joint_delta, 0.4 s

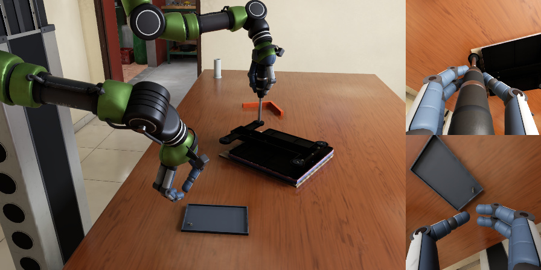R joints -8 -22 100 37 -56 115, 340 -128 74, 0 0 -100, -53 -85 0, 10, tips 0 -14 129, 12 13 130, -12 13 131. L joints 28 6 90 39 -88 103, 491 367 171, -2 0 -100, 64 -77 -2, 19, tips 0 21 145, 12 -16 146, -12 -14 145. Torso joints 783. Base. Camera 512 -728 511, -18 89 -42, 98 19 -2

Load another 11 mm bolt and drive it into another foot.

R500500500500500500499t500500500i500500500m500500500 L502494508500498500485t500469485i500528486m500521490 B500500500
